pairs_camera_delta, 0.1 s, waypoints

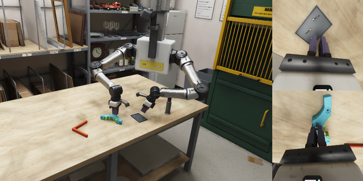R -151 160 1566, -6 92 40, -35 36 -87, 6. L 59 147 1623, -43 76 48, 35 -35 87, 11. Base. Camera 834, 7 -92 -39

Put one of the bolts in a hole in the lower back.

R: position x=+1 y=+1 z=+0 rotation rx=-0.7 ry=-0.1 rz=-0.1 grip=-6 | L: rotation rx=-0.1 ry=+0.4 rz=+0.2 | base forward=+0 left=+0 turn_left=+0.0
